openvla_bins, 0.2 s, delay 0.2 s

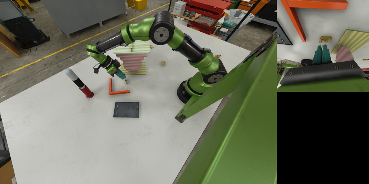R -100 -101 594, 50 40 77, -31 -74 59, 6. Camera 1291, 0 -51 -86

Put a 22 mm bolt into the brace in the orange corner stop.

127 130 136 132 131 130 10
